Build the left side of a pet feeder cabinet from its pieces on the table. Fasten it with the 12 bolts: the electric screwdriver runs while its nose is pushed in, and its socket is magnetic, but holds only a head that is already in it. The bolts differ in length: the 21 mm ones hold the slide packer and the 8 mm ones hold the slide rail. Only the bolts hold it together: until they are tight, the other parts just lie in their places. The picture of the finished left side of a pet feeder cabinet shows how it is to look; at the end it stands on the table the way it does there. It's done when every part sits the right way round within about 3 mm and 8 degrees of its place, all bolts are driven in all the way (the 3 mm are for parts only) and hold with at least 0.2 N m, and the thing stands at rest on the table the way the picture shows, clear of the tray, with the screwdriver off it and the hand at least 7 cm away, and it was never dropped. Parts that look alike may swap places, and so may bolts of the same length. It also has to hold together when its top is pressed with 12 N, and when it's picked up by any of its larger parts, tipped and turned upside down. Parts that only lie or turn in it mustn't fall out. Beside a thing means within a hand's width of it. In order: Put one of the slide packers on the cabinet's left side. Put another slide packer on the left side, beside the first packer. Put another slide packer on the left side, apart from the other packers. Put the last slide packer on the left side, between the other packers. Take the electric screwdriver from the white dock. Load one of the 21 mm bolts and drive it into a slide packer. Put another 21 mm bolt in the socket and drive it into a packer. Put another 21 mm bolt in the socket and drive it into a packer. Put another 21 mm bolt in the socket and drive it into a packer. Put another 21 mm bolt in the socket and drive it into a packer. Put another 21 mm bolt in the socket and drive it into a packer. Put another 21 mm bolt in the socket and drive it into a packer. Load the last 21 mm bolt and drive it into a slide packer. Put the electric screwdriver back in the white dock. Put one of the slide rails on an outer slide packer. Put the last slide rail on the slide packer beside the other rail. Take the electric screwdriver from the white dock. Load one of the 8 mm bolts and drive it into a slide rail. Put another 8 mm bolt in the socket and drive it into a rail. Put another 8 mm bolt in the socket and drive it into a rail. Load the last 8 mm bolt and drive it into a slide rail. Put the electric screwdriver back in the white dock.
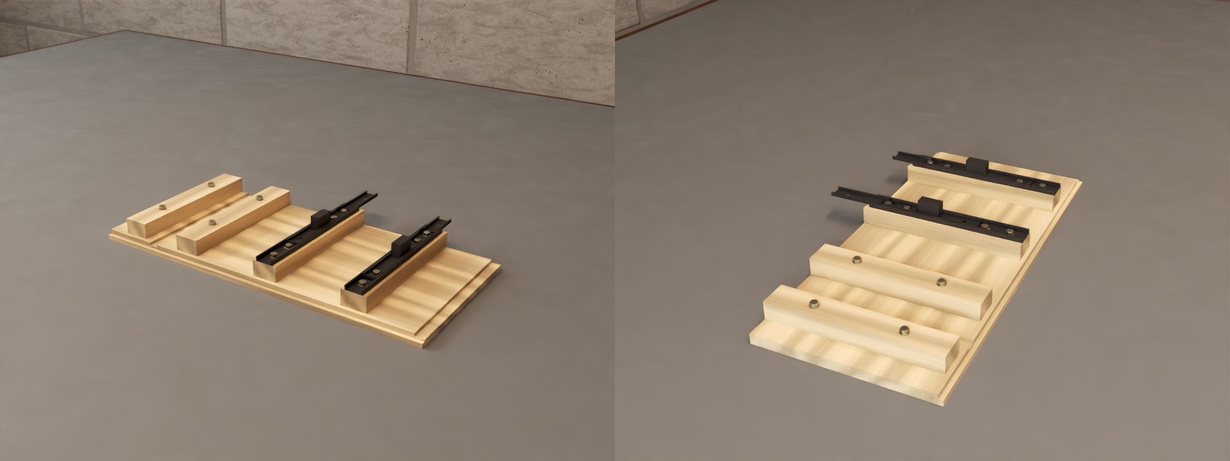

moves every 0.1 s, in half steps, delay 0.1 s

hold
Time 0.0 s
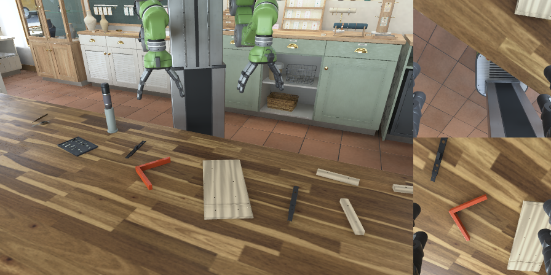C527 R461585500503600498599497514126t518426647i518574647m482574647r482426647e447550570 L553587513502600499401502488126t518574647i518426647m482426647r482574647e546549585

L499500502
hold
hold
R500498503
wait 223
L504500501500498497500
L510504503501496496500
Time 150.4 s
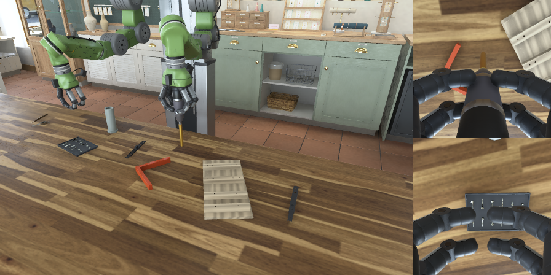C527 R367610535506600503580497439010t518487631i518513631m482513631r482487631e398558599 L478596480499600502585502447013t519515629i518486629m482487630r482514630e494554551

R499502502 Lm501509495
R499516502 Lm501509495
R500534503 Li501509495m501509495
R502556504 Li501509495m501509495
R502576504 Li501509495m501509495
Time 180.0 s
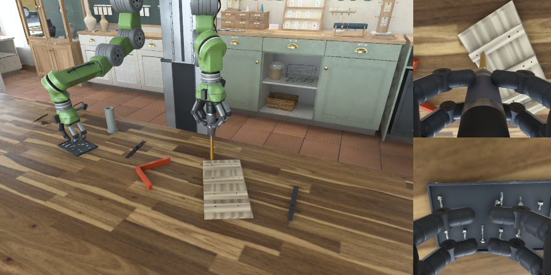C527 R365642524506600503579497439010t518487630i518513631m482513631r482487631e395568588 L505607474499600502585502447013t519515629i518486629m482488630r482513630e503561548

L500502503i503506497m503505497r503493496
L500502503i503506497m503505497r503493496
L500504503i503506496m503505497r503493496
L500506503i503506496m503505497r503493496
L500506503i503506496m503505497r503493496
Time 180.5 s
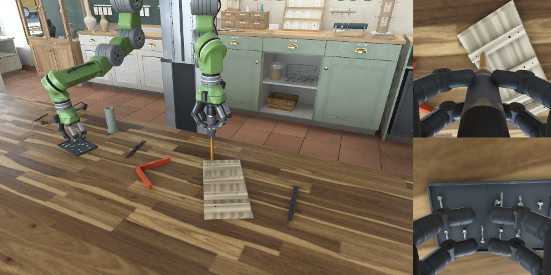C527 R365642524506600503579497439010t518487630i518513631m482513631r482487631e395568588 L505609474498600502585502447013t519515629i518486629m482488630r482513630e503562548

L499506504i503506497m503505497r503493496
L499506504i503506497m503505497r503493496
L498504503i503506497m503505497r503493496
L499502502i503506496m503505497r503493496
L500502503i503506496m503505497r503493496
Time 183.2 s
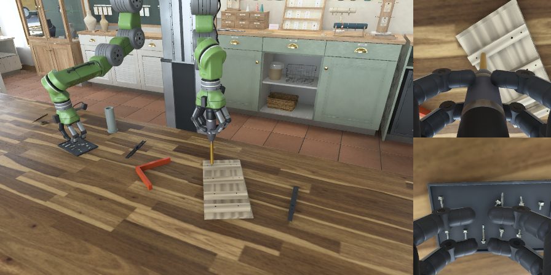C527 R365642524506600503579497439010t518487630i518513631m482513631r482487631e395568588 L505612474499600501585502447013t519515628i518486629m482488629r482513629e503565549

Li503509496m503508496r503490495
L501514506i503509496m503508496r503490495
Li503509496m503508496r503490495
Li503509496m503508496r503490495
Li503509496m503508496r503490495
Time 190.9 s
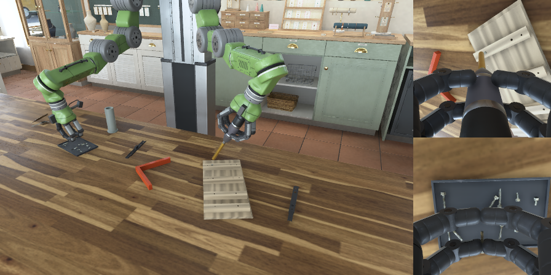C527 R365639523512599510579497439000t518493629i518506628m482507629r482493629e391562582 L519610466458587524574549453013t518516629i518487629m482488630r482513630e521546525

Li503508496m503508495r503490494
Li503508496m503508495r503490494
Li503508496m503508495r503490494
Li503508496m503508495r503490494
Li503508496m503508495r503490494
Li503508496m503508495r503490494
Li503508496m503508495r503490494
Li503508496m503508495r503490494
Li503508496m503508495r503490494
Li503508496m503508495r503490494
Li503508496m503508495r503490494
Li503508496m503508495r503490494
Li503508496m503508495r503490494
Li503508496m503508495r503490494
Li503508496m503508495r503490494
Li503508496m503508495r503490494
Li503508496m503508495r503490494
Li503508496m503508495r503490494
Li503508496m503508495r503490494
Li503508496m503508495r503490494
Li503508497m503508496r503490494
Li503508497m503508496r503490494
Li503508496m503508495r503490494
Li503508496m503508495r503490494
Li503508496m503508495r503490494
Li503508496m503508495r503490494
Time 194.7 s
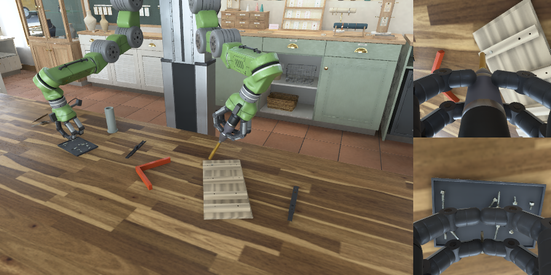C527 R365638524517598504585487448000t518493629i518506628m482507629r482493629e391564585 L514609468458587524574549454013t518516630i518487630m482488630r482514630e519547527

R500484516459452475500 L424484529504496498500i503508496m503508495r503490494
R505484517449444475500 L410484533504496498500i503508496m503508495r503490494e457512535
R505482517440440476500 L400482536504496498500i503508496m503508495r503490494
R504482514435440479500 L397482536504496498500i503508496m503508495r503490494
R505482509431442484500 L396478535504496498500i503508496m503508495r503490494e458502531
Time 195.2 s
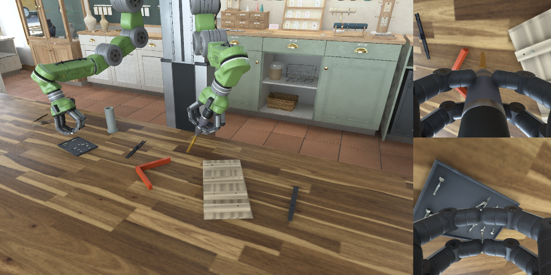C527 R366634526541588477591458503000t518493629i518506628m482507629r482493629e391570598 L493606475459588525577548458013t518515629i518487630m482488630r482513630e509549536

R509486507427446489500e495524532 L397482536506496499500i503508496m503508495r503490494
R509486505427450493500 L400482536506496499500i503508496m503508495r503490494
R510482500428456497500 L399478535504496501500i503508496m503508495r503490494e466504524
R510486500434464499500r500504498e494520513 L397482536504496498500i503508496m503508495r503490494
R510486500443474501500 L400482536504496498500i503508496m503508496r503490494e466512517
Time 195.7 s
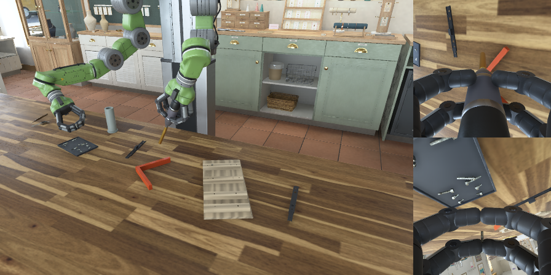C527 R369630525563562453573475564000t518493629i518506628m482507629r482493629e390576606 L466602484460588526579548463013t518515629i518487630m482488630r482513630e499549544

R508486499453482501500e493502505 L400478533504496498500i503508496m503508496r503490494
R509496502469486501500 L400484536506496499500i503508496m503508495r503490494e467510510
R506492499479492501500e494496498 L399480535503494500500i503508496m503508495r503490494
R504500501490496500500 L402486537504494498500i503508495m503508495r503490494e465516506
L402480537503496500500i503508495m503508495r503490494
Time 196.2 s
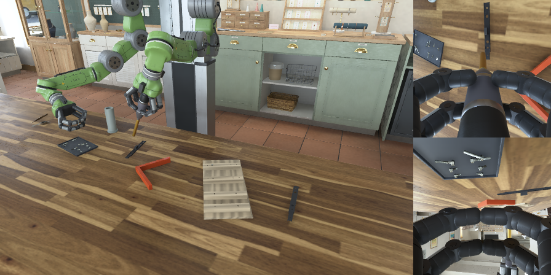C527 R371627524570546444563499578000t518493629i518506628m482507629r482493629e389579608 L438597494461588527583546468013t518515629i518487630m482488630r482513630e489551549

L402484537506496499500i503508495m503508495r503490494
L400480536503496500500i503508496m503508496r503490494
L402482534503496500500i503508496m503508496r503490494
L400482536503494500500i503508496m503508496r503490494
L402480534503494500500i503508496m503508495r503490494
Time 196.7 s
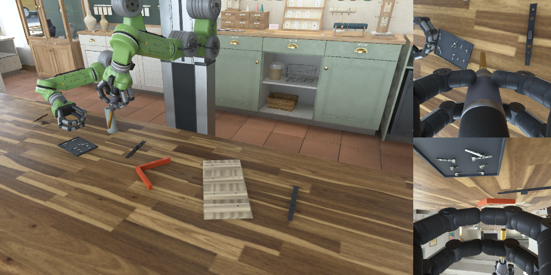C527 R371627524570545445563499578000t518493629i518506628m482507629r482493629e389580608 L412593503462588529585546473013t518515629i518487629m482488630r482513630e478550548

L402482534503496500500i503508496m503508495r503490494
L408484532503496500500i503508496m503508495r503490494
L419484528501496498500i503508496m503508495r503490494
L436484523501496498500i503508495m503508495r503490494
L448486520i503508495m503508495r503490494
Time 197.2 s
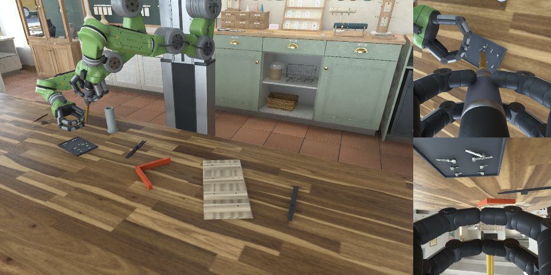C527 R371627524570545445563499578000t518493629i518506628m482507629r482493629e389580608 L389590510463588530587545477013t518515629i518487629m482488630r482513630e466546547

R503498502 L464490513502498501500i503508495m503508495r503490494
L478492508i503508496m503508495r502490494
L490494503499498502500i503507496m503508495r502490494
Li503507496m503508495r502490494
Li503507496m503508495r502490494
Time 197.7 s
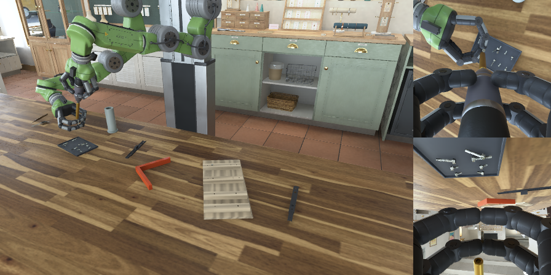C527 R371627524570545445563499578000t518493629i518506628m482507629r482493629e389580608 L383589512462588530587545478013t518515629i518487629m482488630r482513630e462545546

L504496501i503508496m503508495r502490494
Li503508496m503508495r502490494
Li502507496m503508495r502490494
Li502507496m503508496r502490495
Li502508496m502508496r502490495
Li502508496m502508495r502490494
Li502508496m502508495r502490494
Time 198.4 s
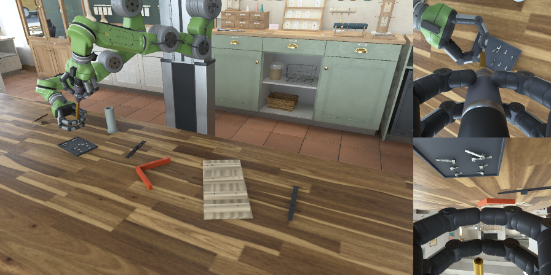C527 R371627524570545445563499578000t518493629i518506628m482507629r482493629e389580608 L383589512462587530587545478013t518515629i518487629m482488630r482513630e462545546

Li502508496m502508495r502490494
Li502508496m502508495r502490494
Li502508496m502508495r502490494
Li502508496m502508495r502490494
Li502508496m502508495r502490494
Li502508496m502508495r502490494
Li502508496m502508495r502490494
Li502508496m502508495r502490494
L499494504498500496500t500495497i502507497m502507496r502491495
L491488511493498489500t500496497i502506497m502506496r502492495e479496504
L484482518488498483500i502506497m502506496r502492495e469498506
Re498498499 L481480521486498482500i502505497m502506496r502492495
L486484517488500486500i502505497m502505497r502493496e469492506
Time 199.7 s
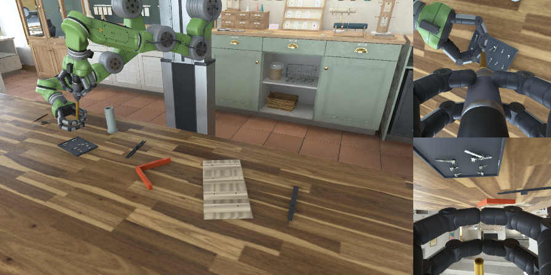C527 R371627524570545444563499578000t518493629i518506628m482507629r482493629e389581608 L381588514470592525590536477013t518515629i518487630m482488630r482513630e459545547

Re497492498 L495490509i502505497m502505497r502493496
Lt500497498i502505497m502505497r502493496
Li502505497m502505497r502493496
Li502505497m502505497r502493496
Li502505497m502505497r502493496
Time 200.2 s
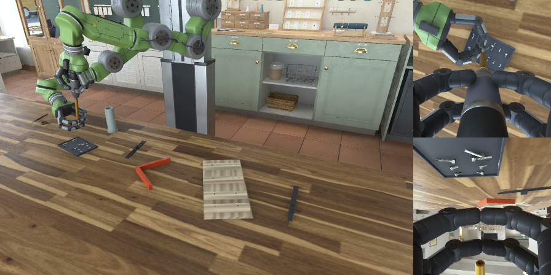C527 R371627524570545445563499578000t518493629i518506628m482507629r482493629e389580608 L379587515474594521592531476013t518515629i518487629m482488630r482513630e456544548

Li502505497m502505497r502493496
Li502505497m502505497r502493496
Li502505497m502505497r502493496
Li502505497m502505497r502493496
Li502505497m502505497r502493496
Li502505497m502505497r502493496
Li502505497m502505497r502493496
Li502505497m502505497r502493496
Li502505497m502505497r502493496
Li502505497m502505497r502493496
Li502505497m502505497r502493496
Li502505497m502505497r502493496
R503496500 Li502505497m502505497r502493496
R502492497 Li502505497m502505497r502493496
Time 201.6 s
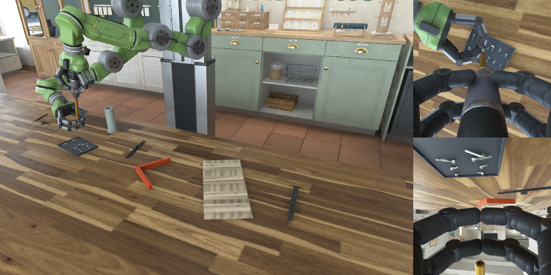C527 R371627524570545445563499578000t518493629i518506628m482507629r482493629e389580608 L379587515474594521592531476013t518515629i518487629m482488630r482513630e456544548

R504488495 Li502505497m502505497r502493496
R505486494 Li502505497m502505497r502493496
R507486495 Li502505497m502505497r502493496
R505486497 Li502505497m502505497r502493496
R504488498 Li502505497m502505497r502493496
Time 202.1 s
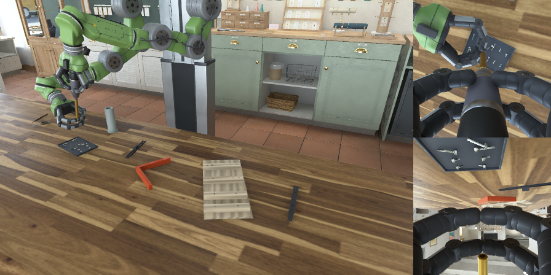C527 R372624523570545445563499578000t518493629i518506628m482507629r482493629e389579607 L379587515474594521592531476013t518515629i518487629m482488630r482513630e456544548

R503490500 Li502505497m502505497r502493496
R504492501 Li502505497m502505497r502493496
R504494501 Li502505497m502505497r502493496
R504496501 Li502505497m502505497r502493496
R503496502 Li502505497m502505497r502493496
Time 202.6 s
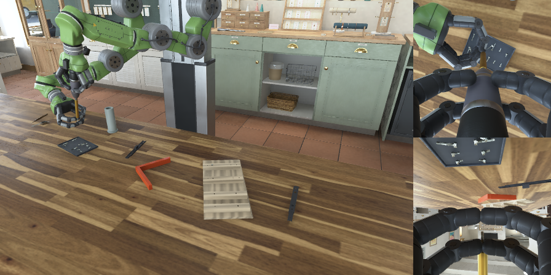C527 R372623522570545445563499578000t518493629i518506628m482507629r482493629e389579607 L379586515474594521592531476013t518515629i518487629m482488630r482513630e456544548

Li502505497m502505497r502493496
R502496501 Li502505497m502505497r502493496
Li502505498m502505497r502493496
R501496498 Li502505498m502505497r502493496
Li502505498m502505497r502493496
Li502505497m502505497r502493496
R504498501 Li502505497m502505497r502493496
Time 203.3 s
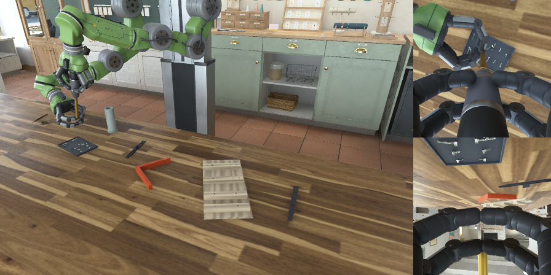C527 R372622522570545445563499578000t518493629i518506628m482507629r482493629e389578607 L379586515474594521592531476013t518515629i518487629m482488630r482513630e456544548

Li502505497m502505497r502493496
R503496502 Li502505497m502505497r502493496
Li502505498m502505497r502493497
R503500502 Li502505498m502505497r502493497
R502504501 Li502505498m502505497r502493497
R500510503 Li502505497m502505497r502493496
R499514504 Li502505497m502505497r502493496
R498516506 Li502505497m502505497r502493496
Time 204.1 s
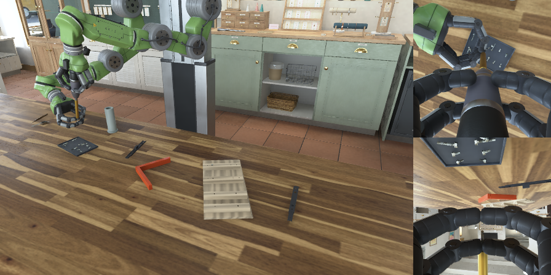C527 R372623522570545445563499578000t518493629i518506628m482507629r482493629e389579607 L379587515474594521592531476013t518515629i518487630m482488630r482513630e456544548

R498518506 Li502505497m502505497r502493496
R499518507 Li502505497m502505497r502493496
R501510508 Li502505497m502505497r502493496
R502502507i500497499m500497499r500503499 Li502505497m502505497r502493496
Rt500503499m500496498r500504498 Li502505497m502505497r502493496
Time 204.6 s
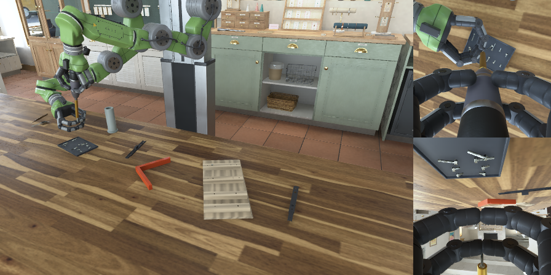C527 R371628524570545445563499578000t518493629i518506628m482506629r482494629e388580607 L379587515474594521592531476013t518515629i518487629m482488630r482513630e456544548

Li502505497m502505497r502493496
Rm500496498 Li502505497m502505497r502493496
Rt500503499i500496498 Li502505497m502505497r502493496
Rr500505498 Li502505497m502505497r502493496
Li502505497m502505497r502493496
Lt500498499i502505497m502505497r502493496
Rm500495498 Li502505497m502505497r502493496
Li502505498m502505497r502493496
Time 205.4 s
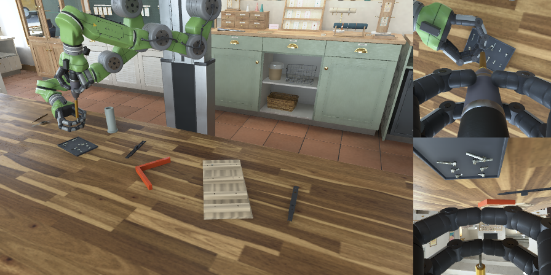C527 R371628524570545445563499578000t518494630i518506629m482506629r482494629e389580608 L379587515474594521592531476013t518515629i518487629m482488630r482513630e456544548

Li502505498m502505497r502493496
Ri500495498 Li502505498m502505497r502493496
Li502505497m502505497r502493496
Li502505497m502505497r502493496
Rt500503498r500505497 Li502505497m502505497r502493496
Li502505497m502505497r502493496
Li502505497m502505497r502493496
Li502505497m502505497r502493496
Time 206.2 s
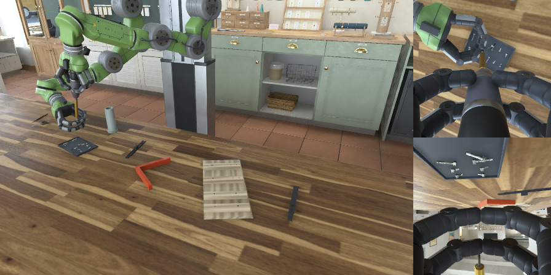C527 R371628524570545445563499578000t518493630i518505629m482506630r482494630e389580608 L379587515474594521592531476013t518515629i518487629m482488630r482513630e456544548

Li502505497m502505497r502493496
Li502505497m502505497r502493496
Li502505497m502505497r502493496
Li502505497m502505497r502493496
Li502505497m502505497r502493496
Li502505497m502505497r502493496
Li502505497m502505497r502493496
Li502505497m502505497r502493496
Li502505497m502505497r502493496
Li502505497m502505497r502493496
Li502505497m502505497r502493496
Li502505497m502505497r502493496
Li502505497m502505497r502493496
Li502505497m502505497r502493496
Li502505497m502505497r502493496
Li502505497m502505497r502493496
Li502505497m502505497r502493496
Li502505497m502505497r502493496
Li502505497m502505497r502493496
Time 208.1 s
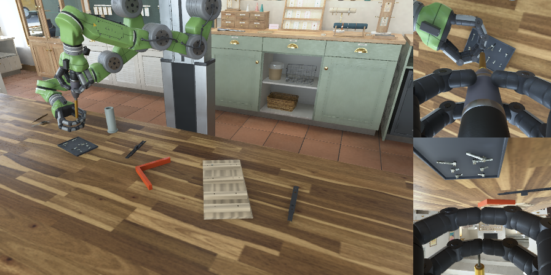C527 R371628524570545445563499578000t518493630i518505629m482506630r482494630e389580608 L379587515474594521592531476013t518515629i518487629m482488630r482513630e456544548

Li502505497m502505497r502493496
R502490501 L503488502i502505497m502505497r502493496
R502478501e497478498 L503476502i502505497m502505497r502493496
R502462501e497460498 L502460501t500495498i502508497m502508497r502491496
R503448502e497446498 L504446501i502508497m502508497r502491496
R503440502e498440499 L504438501i502508497m502508497r502490496e497442498
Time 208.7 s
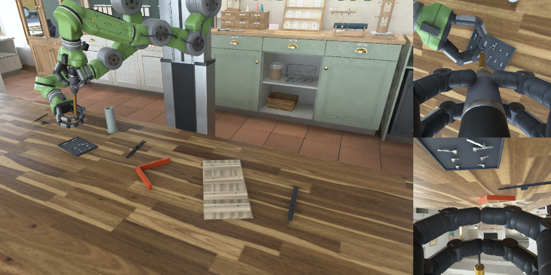C527 R371622524570545445563499578000t518493630i518505629m482506630r482494630e389576608 L379581515474594522592531476012t518515630i518487630m482488630r482513630e455540548

R504432501e497434498 L504432501i502508496m502508496r502490495e497436498
R503430500e497430498 L503430502i502508496m502508496r502490495e497432498
R503432500e497432498 L503430502i502508495m502508495r502490494e497430498
R502436501e497436498 L503434502i502508495m502508495r502490494
R503444502e497446498 L504444501i502508496m502508496r502490495
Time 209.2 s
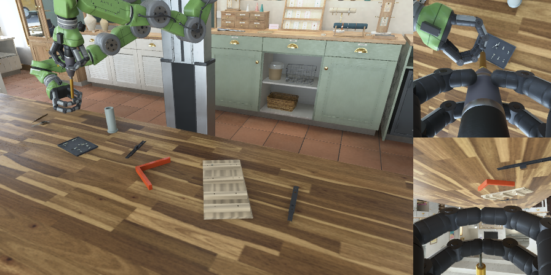C527 R371606524570545444563499578000t518493630i518505629m482506630r482494630e389559608 L379564515474594521592531476012t518515630i518487630m482488631r482513631e455523548

R503456502e497458498 L503454500i502508496m502508496r502490495
R504472501 L503468500i502508496m502508496r502490495
R503486500 Li502508495m502508495r502490494
Li502508495m502508495r502490494
Li502508495m502508495r502490494
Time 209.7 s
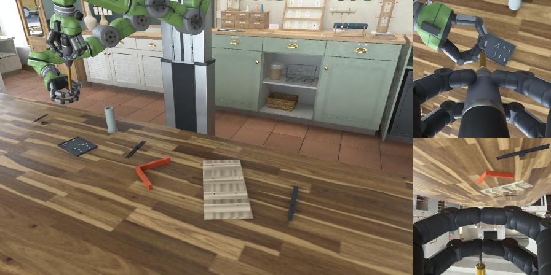C527 R371598524570545445563499578000t518493630i518505629m482506630r482494630e389551608 L379557515474594521592531476012t518515630i518487630m482488631r482513631e455515548

Li502508495m502508495r502490494
R503498502 Li502508495m502508495r502490494
Li502508495m502508495r502490494
R503498502503502500500i500496498 L506498502i502508495m502508495r502490494
R503502500512508494500t500500499i500499499m500499498r500501498 L504506501i502508495m502508495r502490494
R501506498526516487500t500496500i500505500m500504500r500496500 L504518501i502508495m502508495r502490494e497522498
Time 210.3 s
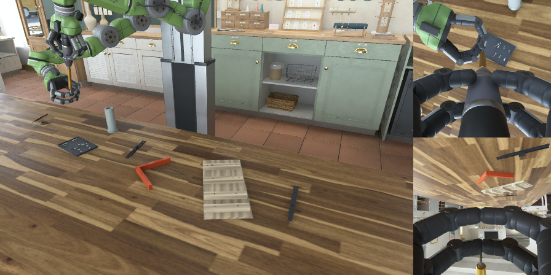C527 R371598524569546444564495576000t518493630i518506629m482506630r482494630e389550608 L379557515474594521592531476012t518515630i518487630m482488631r482513631e455515548

R501512496545530479500t500494501i500507501m500507501r500493501 L504532501i502508495m502508495r502490494
R499516492558542472500m500508502r500493502 L506544502i502508496m502508496r502490495
R499520492566550468500i500504501m500506501 L506548502i502508496m502508496r502490494
R498522493568554469500e498474486 L507554501i502508495m502508495r502490494
R499520492568558469500m500502500 L506556502i502508495m502507496r502490494e502540501
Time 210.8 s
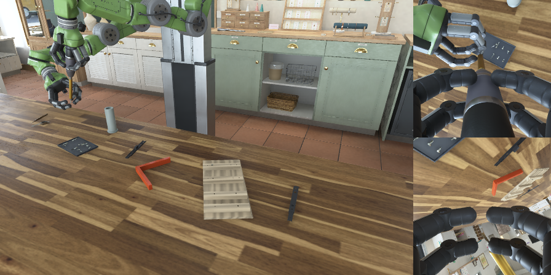C527 R370603523563556446578452541009t518487631i518512630m482514631r482487631e389548607 L379567515474594521592531476012t518515631i518487631m482488630r482513631e456522549

R497518488565562470500 L506556502i502508495m502507497r502490495
R499524489564564471500m500499500e503496487 L509556502i502508495m502507498r502490495
R496520489562566473500m500497499 L520548498t500494496i502508494m502507498r502491495e509522502
R496520489559570473500m500496498e503502487 L539542495501502496500i502508494m502507499r502491496
R497520490557572476500 L558526487498504496500i502508494m502507498r502491495e530514504
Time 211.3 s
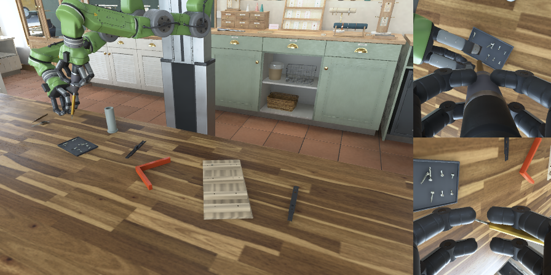C527 R368610520549572451558431456009t518487631i518513630m482514631r482487631e390543603 L383582514474594521592531475012t519515630i518487631m482488630r482513631e459532550

R502526494556574478500e506514489 L579520481497504495500i502508495m502507497r502491495
R497516490552576480500m500499500 L588506475495506496500i502508495m502507497r502491494
R501528493550578478500e504510485 L597512474497506495500i502508495m502507497r502491495
R499518489548580482500 L595506473495506496500i502508495m502507497r502491495
R499526492546582483500e505508484 L597510474495504496500i502508495m502507497r502491495
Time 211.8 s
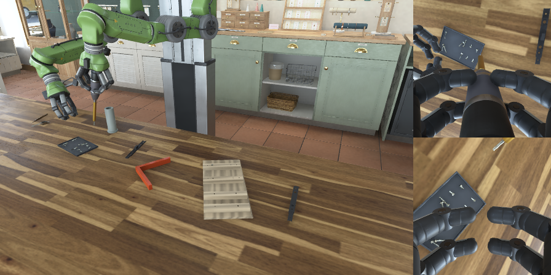C527 R368617519536584459505455411009t518487631i518513630m482513630r482487631e391544601 L402586509477596518592527471012t519515630i518487630m482488631r482513631e469537552

R497522490542584485500 L595508473495504496500i502508495m502507496r502491494e545506510
R498524493540586488500e504506482 L598508473497506495500i502508495m502507496r502491494
R497520490536586490500e506510482 L598506473495506493500i502508495m502507496r502491494
R499528494536588490500 L598512476495506493500i502508495m502507496r502491494
R497520490532588492500e505508478 L595506473495506496500i502508495m502507496r502491494
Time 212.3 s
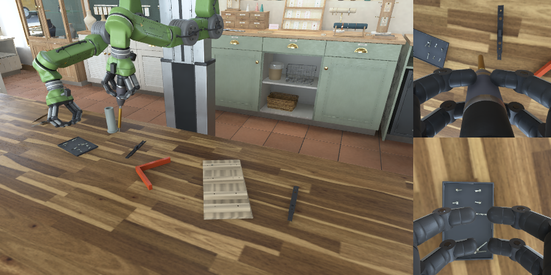C527 R367623516520594471435491425009t518487631i518513630m482513630r482487631e392546596 L427590502481597515591523466012t519515630i518487630m482488631r482513631e481541555

R497522490529590495500 L595508473495506496500i502508495m502507497r502491495
R499526492528592497500e506512477 L595510476497504495500i502508495m502507497r502491495
R497522490524594499500 L594506475495504493500i502508495m502507496r502491494e528504504
R498526493522594502500e506512477 L594510475495506493500i502508495m502507496r502491494
R496522492518592504500 L592508474494506495500i502508495m502507496r502491494e524500501
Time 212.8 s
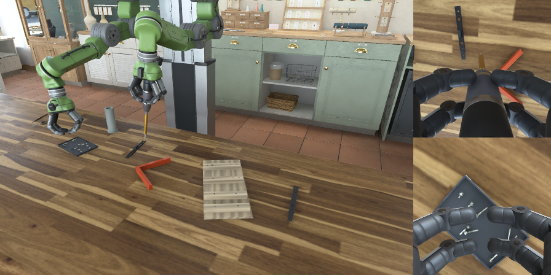C527 R366630513506599486400506495009t518487631i518513630m482513630r482487631e393547590 L451592494485598512590519461012t519514630i518487630m482488631r482513631e490545557

R498526493516592505500e505512474 L595510476497506495500i502508495m502507496r502491494
R497522490511586506500 L594506475495506496500i502508495m502507496r502491494
R499532494509574507500 L595512476495504493500i502508495m502507496r502491495
R498528493505552507500 L592508474495504493500i502508495m502507496r502491495
R498530499502532504500 L592508474494506495500i502508495m502507496r502491495
